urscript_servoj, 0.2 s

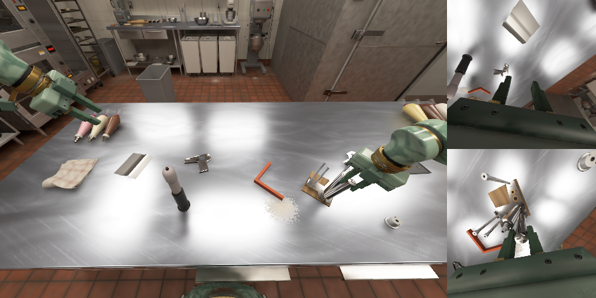R joints 118 83 -122 115 -116 83 60, 415 -405 146, 10 8 -99, -77 -62 -13, 24. L joints 99 69 -75 87 -107 94 94, 561 397 308, 34 -33 -88, 92 29 25, 42. Torso joints 293. Base. Head 0 46. Camera 164 0 569, 69 0 -72, 0 -100 0
servoj([2.0645, 1.4421, -2.1307, 2.0143, -2.0314, 1.4492, 1.0395]) # right
rq_move(200) # right
servoj([1.7288, 1.2073, -1.3136, 1.5221, -1.8726, 1.6452, 1.6443]) # left
rq_move(158) # left
set_torso([0.293])
set_base([0.000, 0.000, 0.0000])
set_head([-0.0005, 0.8070])

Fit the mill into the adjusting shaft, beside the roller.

servoj([2.0595, 1.3433, -2.1356, 1.9771, -2.0486, 1.5203, 1.0675]) # right
rq_move(254) # right
servoj([1.7290, 1.2087, -1.3133, 1.5245, -1.8726, 1.6449, 1.6453]) # left
set_base([0.000, 0.000, -0.0005])
set_head([-0.0018, 0.8077])
